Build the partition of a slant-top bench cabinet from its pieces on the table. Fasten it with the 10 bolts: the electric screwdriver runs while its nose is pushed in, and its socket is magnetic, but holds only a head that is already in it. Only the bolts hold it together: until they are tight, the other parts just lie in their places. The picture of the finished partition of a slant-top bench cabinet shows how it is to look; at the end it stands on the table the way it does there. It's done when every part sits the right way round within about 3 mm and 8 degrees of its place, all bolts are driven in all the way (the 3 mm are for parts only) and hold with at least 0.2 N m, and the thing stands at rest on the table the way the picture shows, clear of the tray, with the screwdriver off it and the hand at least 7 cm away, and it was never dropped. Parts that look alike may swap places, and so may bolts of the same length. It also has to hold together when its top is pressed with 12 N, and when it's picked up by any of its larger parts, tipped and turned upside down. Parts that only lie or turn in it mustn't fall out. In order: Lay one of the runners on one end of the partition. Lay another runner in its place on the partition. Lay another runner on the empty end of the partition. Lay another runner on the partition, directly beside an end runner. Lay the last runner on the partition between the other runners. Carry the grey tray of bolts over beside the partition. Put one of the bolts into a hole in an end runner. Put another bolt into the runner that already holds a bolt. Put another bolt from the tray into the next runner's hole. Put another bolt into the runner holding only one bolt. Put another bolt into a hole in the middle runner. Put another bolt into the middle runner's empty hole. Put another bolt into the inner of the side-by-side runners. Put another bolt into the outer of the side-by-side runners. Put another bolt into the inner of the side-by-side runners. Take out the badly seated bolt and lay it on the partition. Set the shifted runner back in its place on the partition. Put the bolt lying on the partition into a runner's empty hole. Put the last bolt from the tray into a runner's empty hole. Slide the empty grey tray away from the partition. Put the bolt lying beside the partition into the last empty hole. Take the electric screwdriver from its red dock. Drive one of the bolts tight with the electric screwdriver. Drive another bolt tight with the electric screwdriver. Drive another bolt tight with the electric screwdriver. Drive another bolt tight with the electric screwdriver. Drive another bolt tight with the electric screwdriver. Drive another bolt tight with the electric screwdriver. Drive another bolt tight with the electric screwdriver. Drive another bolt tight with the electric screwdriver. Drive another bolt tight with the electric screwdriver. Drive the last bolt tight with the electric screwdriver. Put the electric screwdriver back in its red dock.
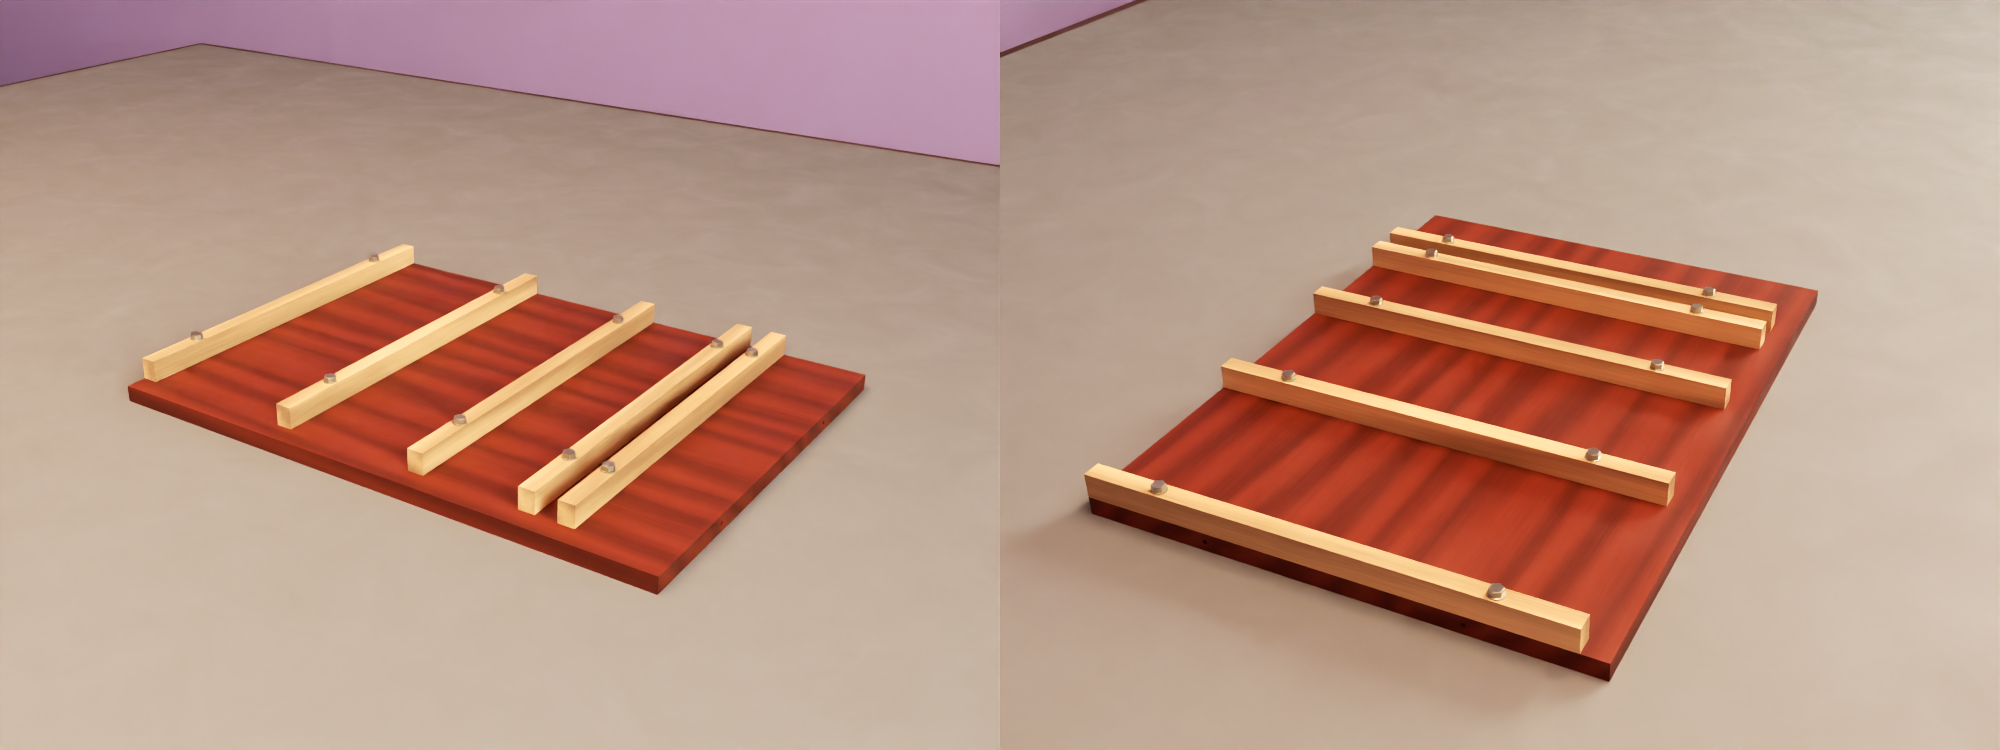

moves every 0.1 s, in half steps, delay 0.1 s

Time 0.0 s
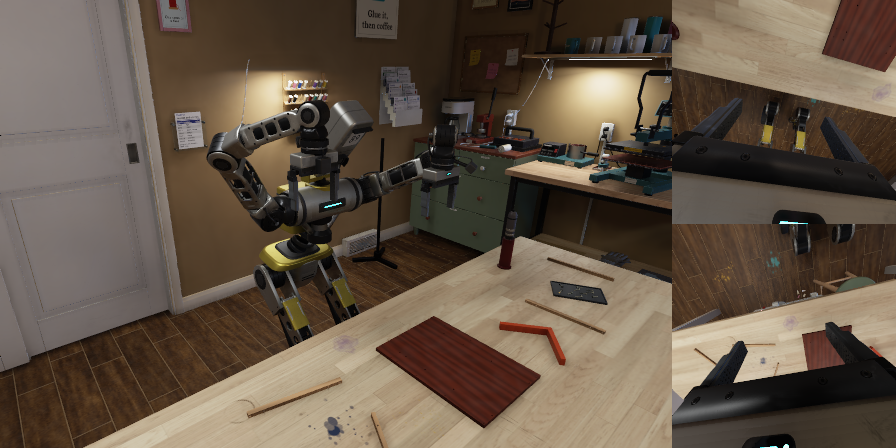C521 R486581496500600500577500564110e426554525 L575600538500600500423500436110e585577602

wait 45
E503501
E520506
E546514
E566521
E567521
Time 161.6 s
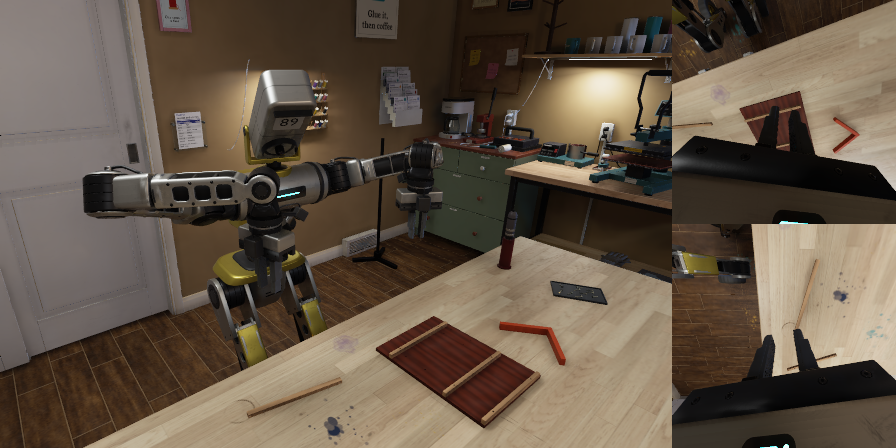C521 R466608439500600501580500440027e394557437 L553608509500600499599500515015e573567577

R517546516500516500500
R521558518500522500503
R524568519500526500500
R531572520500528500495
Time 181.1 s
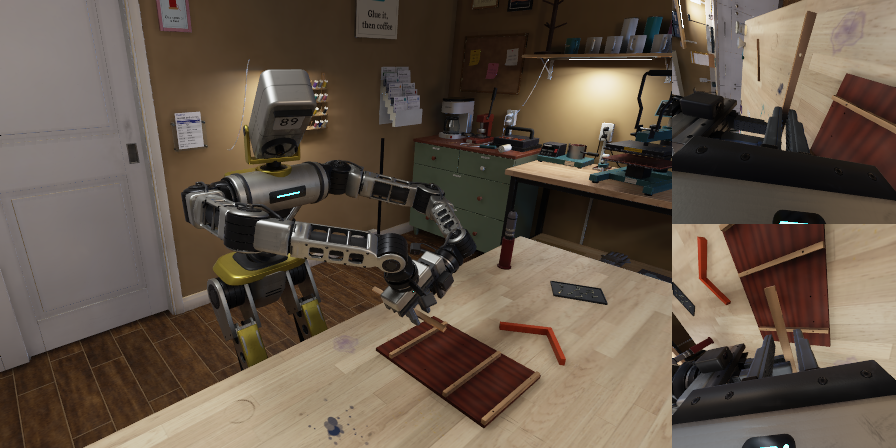C521 R548632450539586532432550446027e455576443 L540631459432550446539586532007e572598560

R492482494 L513510501494512478500
R487472490 L522518501493522462500e502476481
R479468484498498499500e482474492 L528524501491532450500
R466472472497496501500 L532526501491542441500
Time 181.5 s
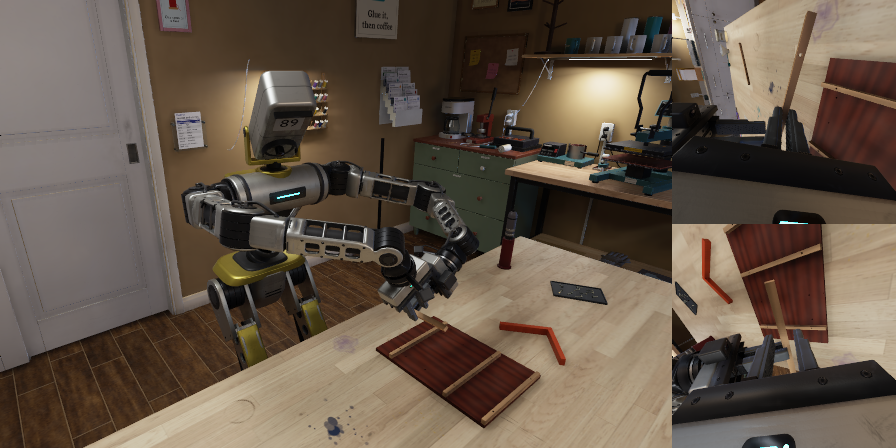C521 R545628449539586532432550446027e453575442 L544634459438562452560577521007e572595558

R453478462494496504500 L534530502490548437500
R437496455491494505500 L537534501494552439500
R424508449491490507500 L539532502497554442500
R416516444488490508500 L538530503500558445500
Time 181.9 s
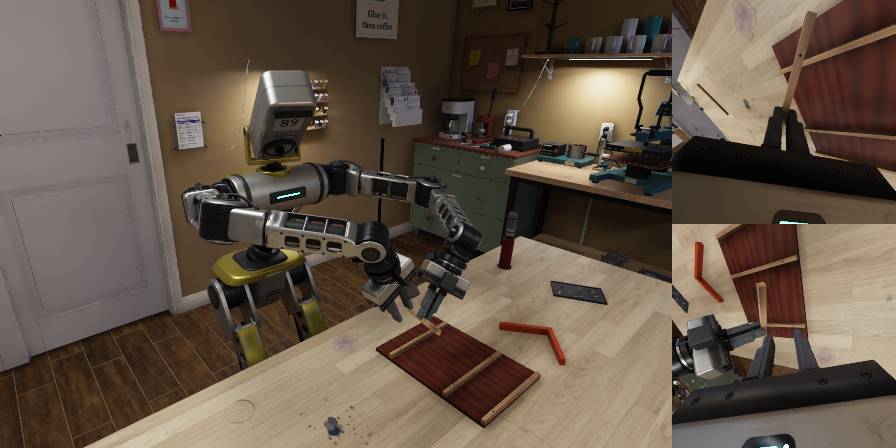C521 R534624440536589528434546441027e445570438 L552641459456584467590542488007e571589550

R413518440487488510500 L539530506505560448500
R415520441487488510500 L539532506510562452500
R416520442487488510500 L538532503513564455500
R414520443487488510500 L532532501515558461500
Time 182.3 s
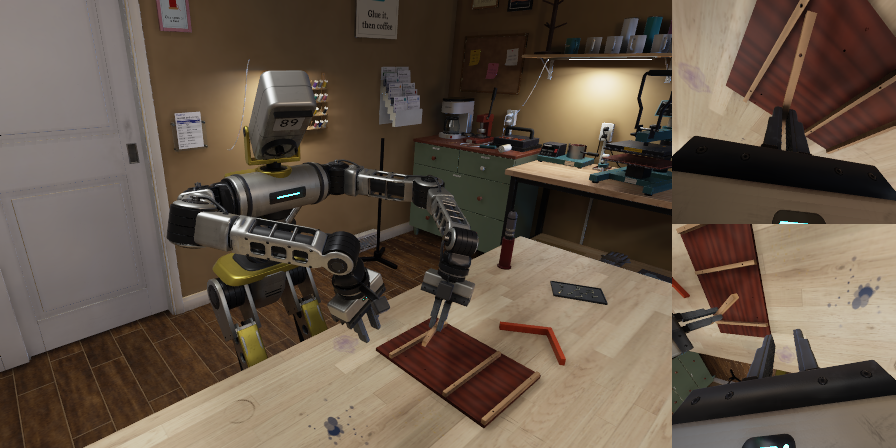C521 R513629426527594521437534430027e429570433 L561649460484598489581507442007e566586538

R411520444487488510500 L526532500514548469500
R409522443489488510500e446496494 L519532502509534480500
R409520443489488510500 L513530501505520489500
R411516444489488510500 L505522502502508495500
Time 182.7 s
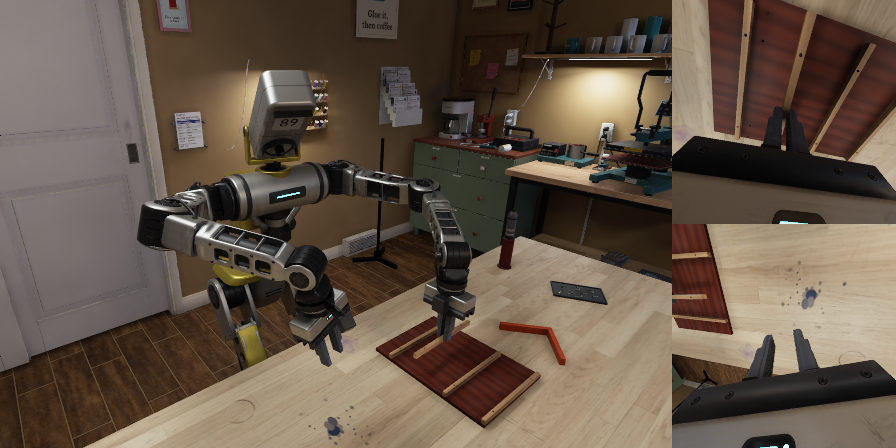C521 R493633413518597515442523422027e416569431 L566655461499600499563500423007e562587532

R411516444489488510500 L499516502501502498500
R414516443489488510500
R416516444489488510500 L500502500
R418512442489488510500
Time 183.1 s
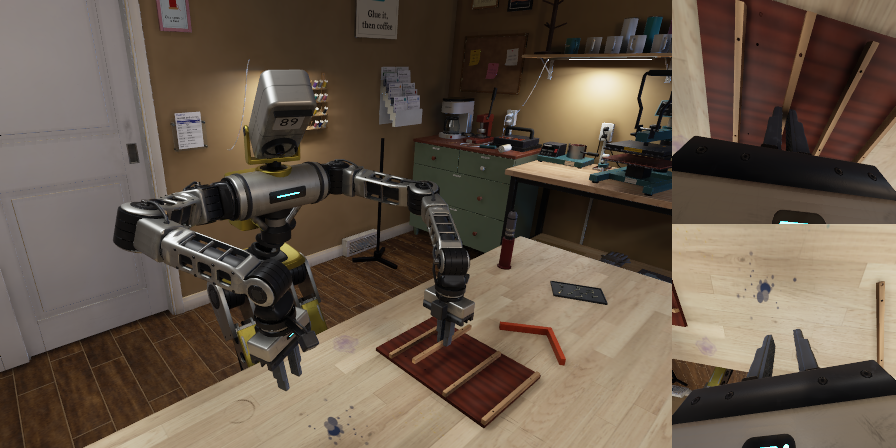C521 R476636402511599509447513416027e408570431 L566658461500600499562499422007e562588532

R419510445491488511500
R425512452491490511500
R436514461492492509500e479498504
R456510470495494507500
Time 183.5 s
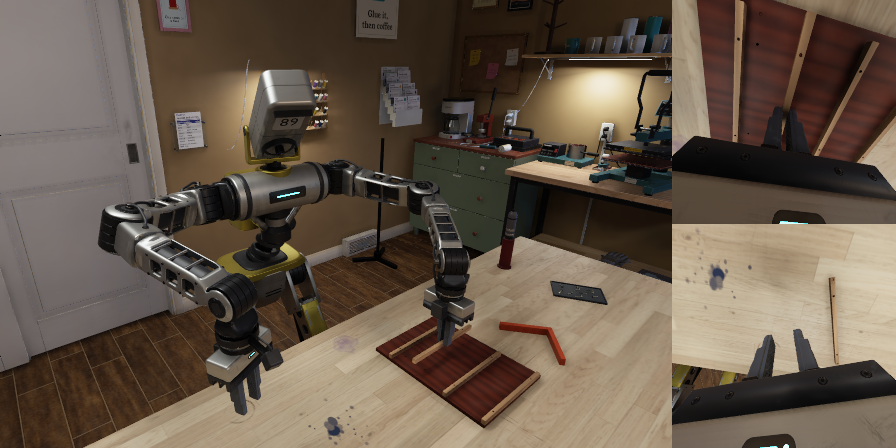C521 R459639391503600502454503411027e401572432 L566658461500600499563499422007e562588532

R474506480497496503500
R489504491
R497502497499500502500
hold
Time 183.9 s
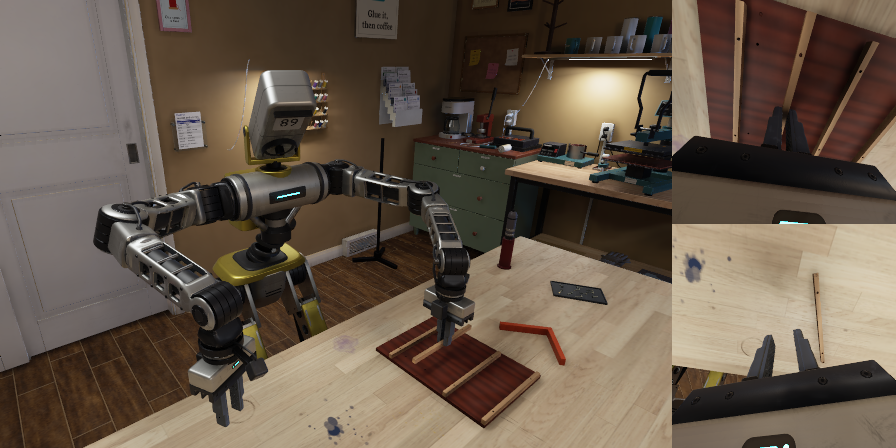C521 R454640387501600500456501410027e399572432 L566657461500600499563499422007e562588532

hold
hold
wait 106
L496492509
L493482521
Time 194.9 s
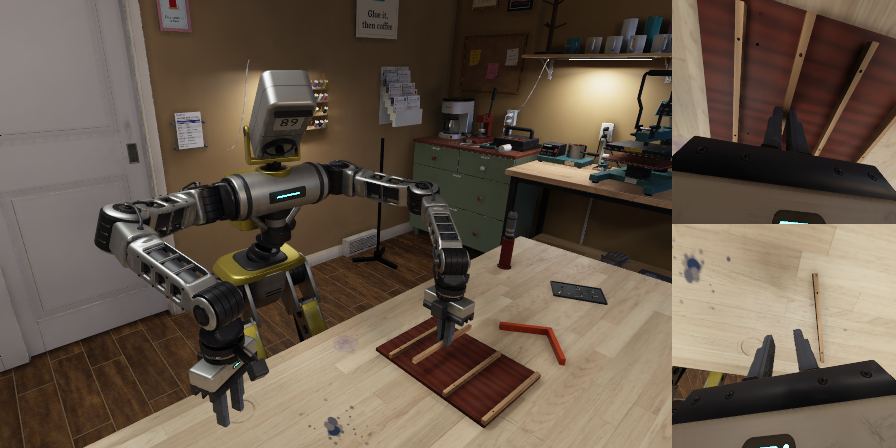C521 R454640387500600500456500410027e399572432 L566658461500600499563499422007e562588532

L489464535
L486448548
L482436556
L482430562
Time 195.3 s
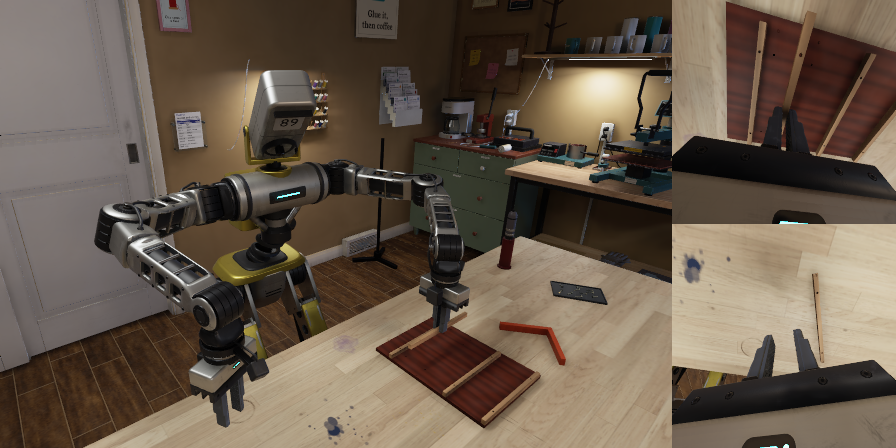C521 R454640387500600500456500410027e399572432 L563648470501600499563499422007e568581543

L481426568
L481422573e518456569
L481422573
L480424570
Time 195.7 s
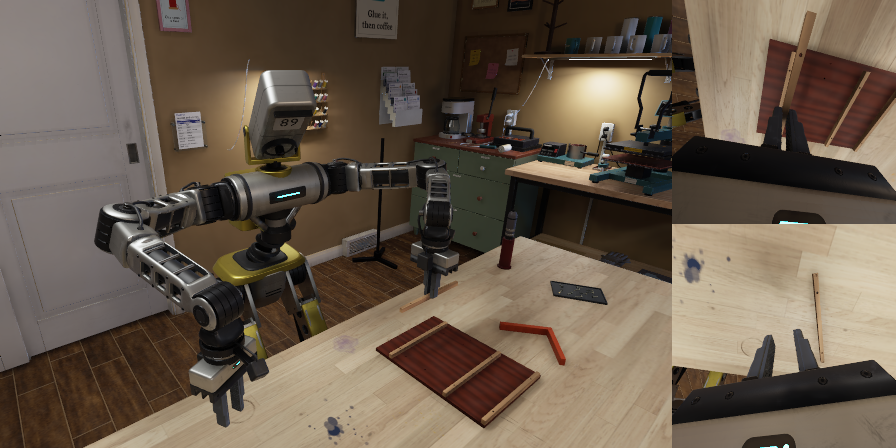C521 R454640387500600500456500410027e399572432 L559634482500600498563499422007e572574554

R500500500 L480426570
L482426571
L482432566
L483440558
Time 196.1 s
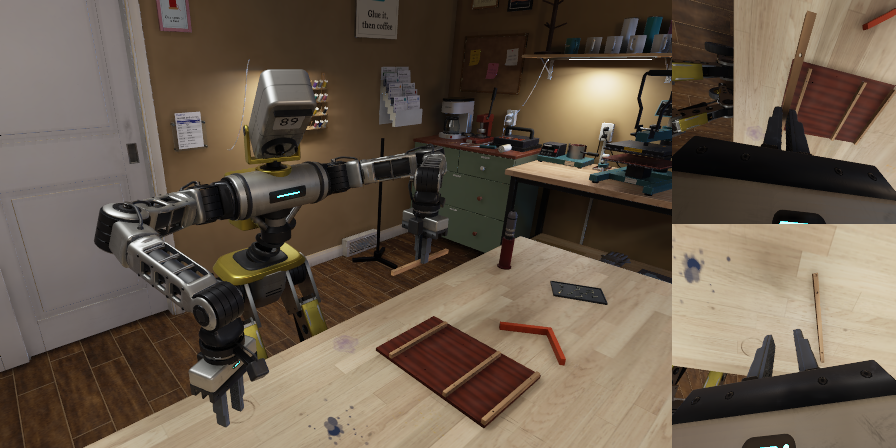C521 R454640387500600500456500410027e399572432 L555618498500600499563499422007e573568568

L488454543
L494472528
L496488514
L498496504502500501500
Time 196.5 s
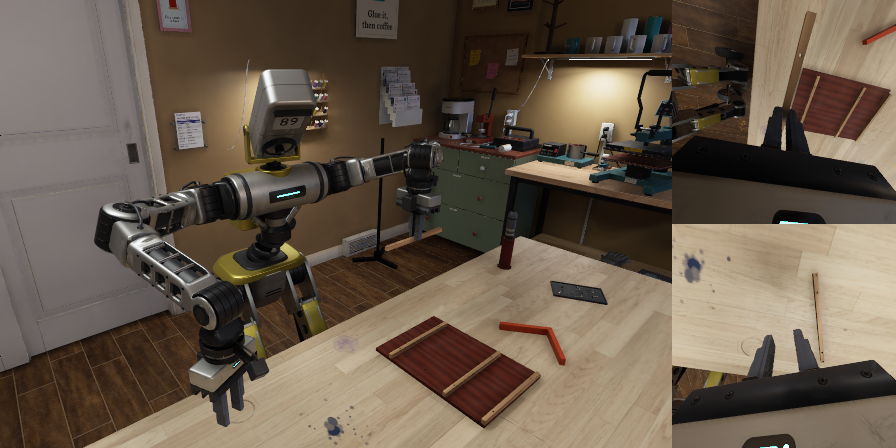C521 R454640387500600500456500410027e399572432 L553608508500600499563499422007e573566576

L500498500
hold
hold
hold
R504500502 L502500501 B500500504
